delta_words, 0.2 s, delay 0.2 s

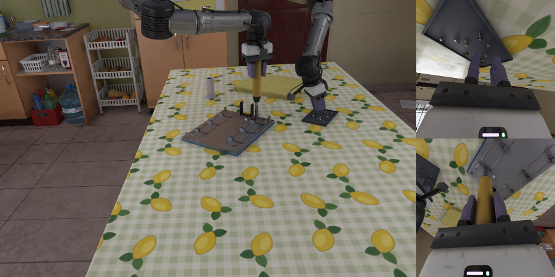R 152 359 1157, 0 100 0, -97 1 -26, 31. L 409 529 1234, 34 94 4, -12 0 99, 24. Base. Camera 571, -3 47 88, 100 6 0

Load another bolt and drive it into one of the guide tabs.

R right 0 close 31 L down 3 away 1 tipaway 0 close 15
